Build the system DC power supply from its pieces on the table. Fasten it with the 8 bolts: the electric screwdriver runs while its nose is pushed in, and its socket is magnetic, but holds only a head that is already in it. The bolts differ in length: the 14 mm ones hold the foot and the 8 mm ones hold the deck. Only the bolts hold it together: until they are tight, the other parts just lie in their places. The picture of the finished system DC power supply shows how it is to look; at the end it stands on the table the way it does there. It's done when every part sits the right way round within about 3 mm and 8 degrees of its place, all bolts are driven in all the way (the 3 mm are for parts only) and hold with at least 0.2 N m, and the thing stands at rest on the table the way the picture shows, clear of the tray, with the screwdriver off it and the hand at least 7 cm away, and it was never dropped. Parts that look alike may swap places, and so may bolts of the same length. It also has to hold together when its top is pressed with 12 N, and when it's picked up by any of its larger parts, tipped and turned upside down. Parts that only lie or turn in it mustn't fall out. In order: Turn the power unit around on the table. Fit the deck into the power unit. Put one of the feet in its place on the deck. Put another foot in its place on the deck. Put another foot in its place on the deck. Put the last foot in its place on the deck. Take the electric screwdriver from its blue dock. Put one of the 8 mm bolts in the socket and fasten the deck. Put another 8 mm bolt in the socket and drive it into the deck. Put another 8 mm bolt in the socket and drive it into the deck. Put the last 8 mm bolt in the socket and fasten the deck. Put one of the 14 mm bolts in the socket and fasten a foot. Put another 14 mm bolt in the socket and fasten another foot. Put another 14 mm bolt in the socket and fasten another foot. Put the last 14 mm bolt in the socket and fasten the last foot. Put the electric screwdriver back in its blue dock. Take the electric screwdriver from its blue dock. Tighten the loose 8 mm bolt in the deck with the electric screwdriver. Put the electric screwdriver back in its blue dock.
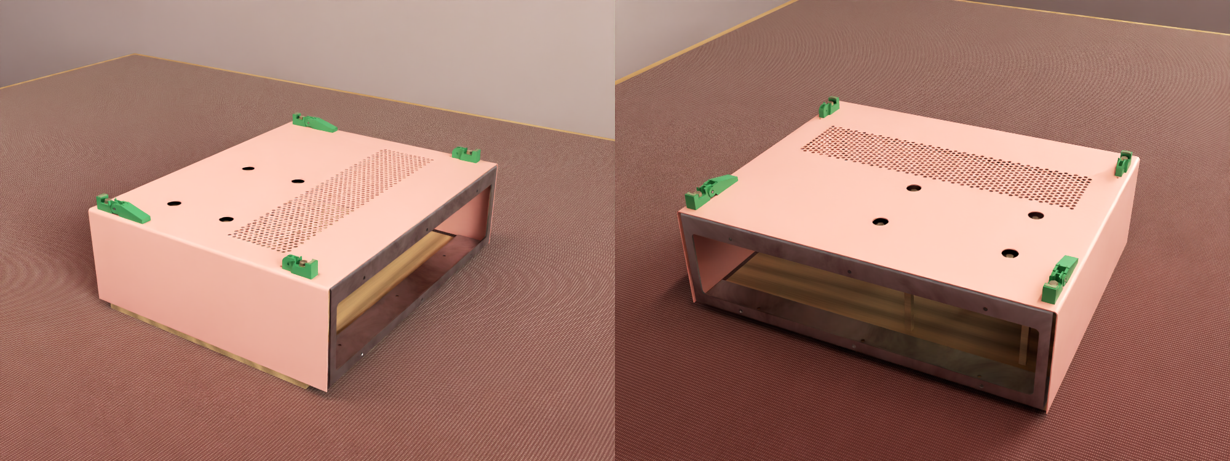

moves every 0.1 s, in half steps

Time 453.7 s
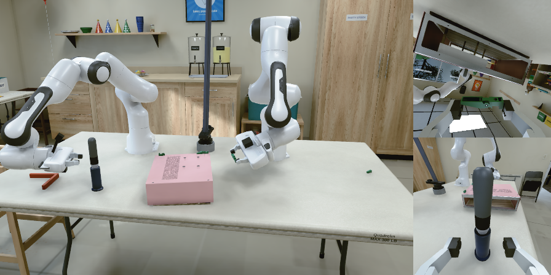C517 R373618571598509516516500401059e370534632 L527619575408536488524530408054e578493634

L430490497474516520500
L432490496474516520500
L438490497474516522500
L440490497474514522500
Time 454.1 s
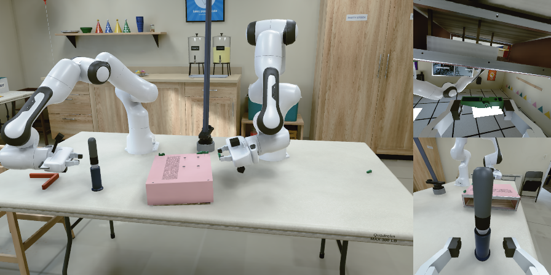C517 R373618571598509516516500401059e370534632 L513617575402520494509513401054e573496627

L450494494476512520500
L456498495479510517500
L466512495488506511500
L472524496495502505500
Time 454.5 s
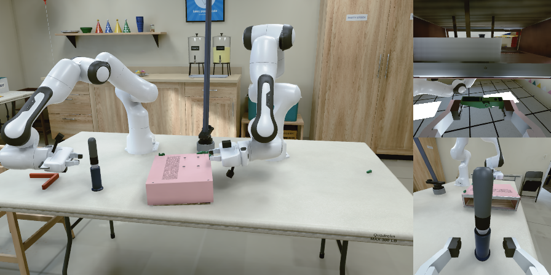C517 R373618571598509516516500401059e370534632 L504617574400510498502500400054e569501620

L481526498
L488522501
L496512499
hold
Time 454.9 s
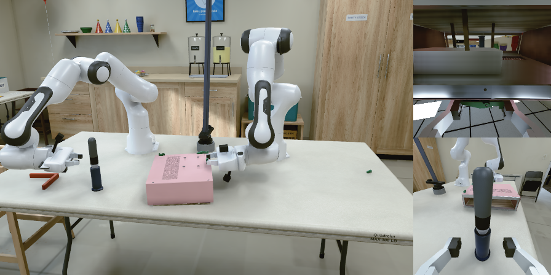C517 R373618571598509516516500401059e370534632 L501621574400509498502500400054e566505616

L500500500
hold
L500500500
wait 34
L500502500
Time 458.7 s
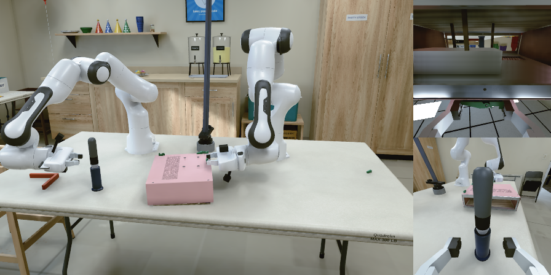C517 R373618571598509516516500401059e370534632 L501621574400509498502500400054e566505616

L500506500
L500510500
L500512500
L500512500
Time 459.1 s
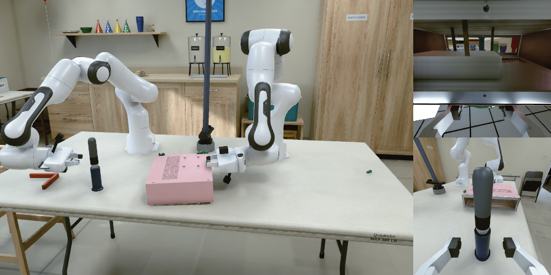C517 R373618571598509516516500401059e370534632 L501623574400509498502500400054e565506615

L500508500
L500506500
hold
L500502500500500500516
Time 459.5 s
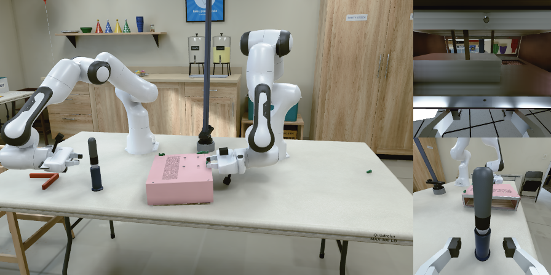C517 R373618571598509516516500401059e370534632 L501624574400509498502500400054e565507614

hold
hold
hold
hold
hold
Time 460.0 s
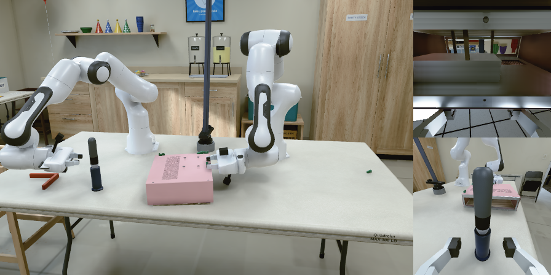C517 R373618571598509516516500401059e370534632 L501625574400509498502500400070e565507614

L500496502
L500486502
L500476500498502500503
L500464500491506498500
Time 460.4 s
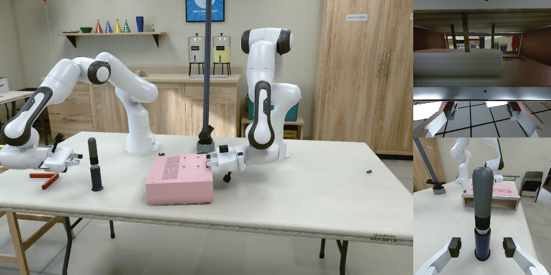C517 R373618571598509516516500401059e370534632 L501622574400509499501499400070e566505616

L500464500485512495496
L498472500478518492500
L498486502473522489490
L498492502471524490500
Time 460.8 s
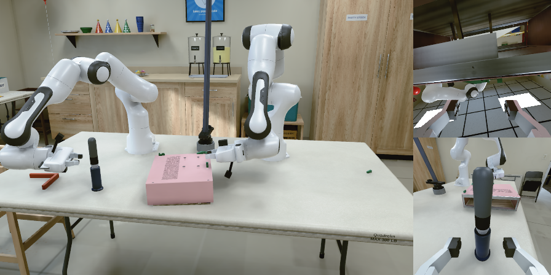C517 R373618571598509516516500401059e370534632 L501616574402516510487481403063e568501621

L498494502472524492500
L498496502472524494500
L500496502472524494495
L500496500472524496500
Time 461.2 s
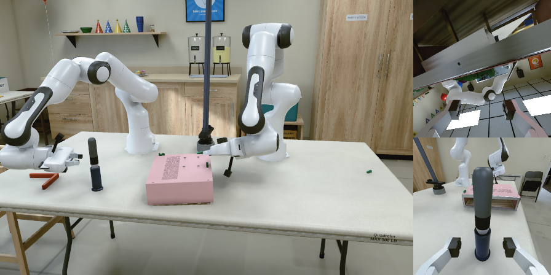C517 R373618571598509516516500401059e370534632 L501615575406524524469462413058e568500622

L500496500472524496500
L498496500471524496500
L498496500471524498495
L498498502473526498500
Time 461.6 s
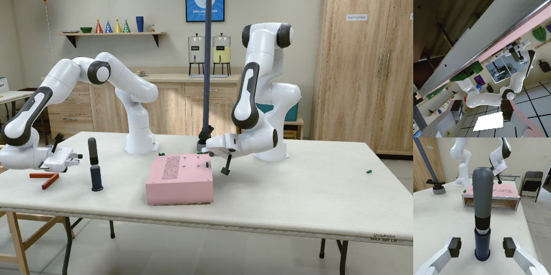C517 R373618571598509516516500401059e370534632 L501614575412532534453446430053e567500623

L500498502473526498500
L500496502473526498500
L500498500473524500495
L500500500473526500500
